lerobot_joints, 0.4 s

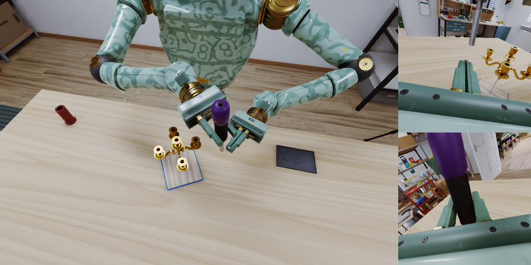R joints 76 13 -74 102 13 -49 -92, 578 138 328, 72 69 -6, 68 -71 -17, 29. L joints 66 63 -95 127 -32 -49 -61, 516 164 183, 87 -47 -10, -48 -87 -5, 2. Torso joints 280. Base. Camera 827 130 690, -56 -12 -82, -21 98 0
{"right_j1.pos": 76.2, "right_j2.pos": 12.9, "right_j3.pos": -74.2, "right_j4.pos": 102.0, "right_j5.pos": 13.4, "right_j6.pos": -49.4, "right_j7.pos": -92.1, "right_grip.pos": 27, "left_j1.pos": 66.2, "left_j2.pos": 63.5, "left_j3.pos": -94.8, "left_j4.pos": 127.4, "left_j5.pos": -32.4, "left_j6.pos": -49.0, "left_j7.pos": -60.7, "left_grip.pos": 2, "t1.pos": 280.0, "forward.pos": 0.0, "left.pos": 0.0, "turn_left.pos": 0.0}

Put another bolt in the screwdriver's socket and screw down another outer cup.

{"right_j1.pos": 76.2, "right_j2.pos": 12.9, "right_j3.pos": -74.2, "right_j4.pos": 102.1, "right_j5.pos": 13.3, "right_j6.pos": -49.3, "right_j7.pos": -92.1, "right_grip.pos": 1, "left_j1.pos": 66.4, "left_j2.pos": 56.7, "left_j3.pos": -92.4, "left_j4.pos": 126.0, "left_j5.pos": -21.9, "left_j6.pos": -56.5, "left_j7.pos": -62.8, "left_grip.pos": 3, "t1.pos": 280.2, "forward.pos": 0.0, "left.pos": 0.1, "turn_left.pos": 0.0}
